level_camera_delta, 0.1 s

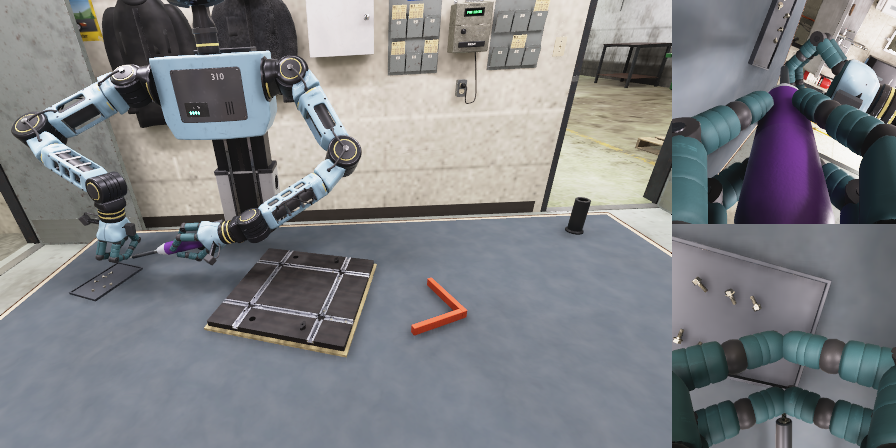R -623 510 827, -19 98 4, 10 -2 99, 0, tips 19 -6 109, 19 6 108, -19 5 108, -19 -5 108. L -438 461 807, -96 26 9, -28 -91 -32, 10, tips 21 12 130, 19 -14 130, -19 -7 128, -19 7 128. Base. Camera 548, -2 46 89, 100 5 0

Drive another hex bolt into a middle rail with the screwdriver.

R492502498500500500501t500503498i500496497m500498499r500502499 L500499500500500500490t498487494i498521490m498515492r500486492 B500500500
